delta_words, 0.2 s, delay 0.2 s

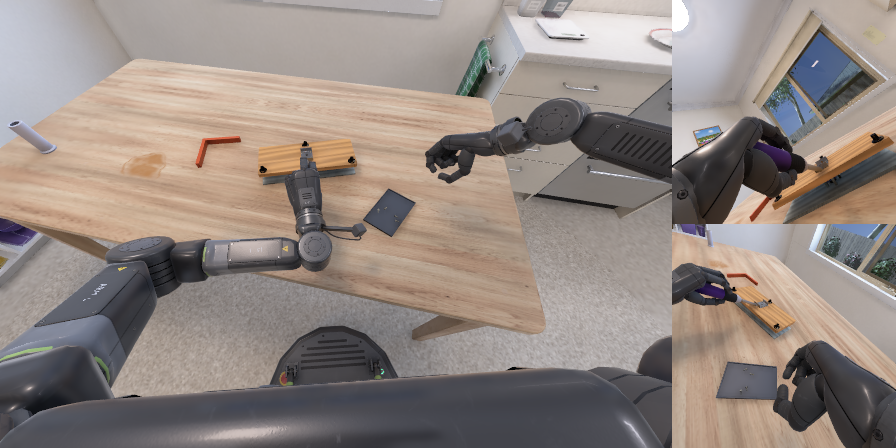R 242 401 389, -27 95 -15, -54 -2 84, 2, tips 17 35 106, 18 59 107, 6 43 74, -10 40 66, -22 39 60. L -70 428 417, -18 50 85, 8 87 -49, 22, tips 15 -26 124, 24 -63 125, 7 -64 125, -10 -43 56, -22 -42 51. Base. Head -3 53. Camera 556, 0 85 53, 100 0 0

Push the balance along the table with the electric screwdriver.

R tipaway 0 close 1t500500500i500500500m500500500r500500499l500500500 L left 2 away 12 tipaway 0 close 15t502475492i498511496m499511496r500500500l500500500 B500500500
